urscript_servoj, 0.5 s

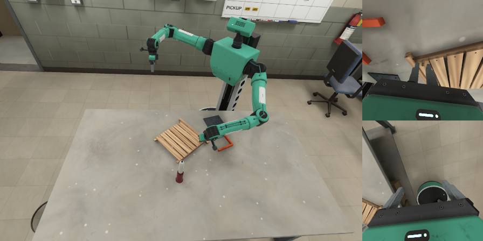R joints 110 68 -102 99 -81 96 -106, 558 -441 252, 0 0 -100, -69 -73 0, 106. L joints 66 39 -64 65 92 -94 -97, 683 288 54, -20 -35 -92, 86 -50 1, 18. Torso joints 569. Base. Camera 1427 715 1127, -51 -46 -73, -72 69 8
servoj([1.9248, 1.1834, -1.7769, 1.7304, -1.4198, 1.6690, -1.8436]) # right
rq_move(9) # right
servoj([1.1557, 0.6733, -1.1215, 1.1415, 1.6132, -1.6353, -1.6879]) # left
rq_move(213) # left
set_torso([0.569])
set_base([0.000, 0.000, 0.0000])

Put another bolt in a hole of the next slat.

servoj([1.1672, 0.7158, -1.1348, 1.2969, 1.5595, -1.6298, -1.5663]) # left
set_base([0.000, 0.000, -0.0005])
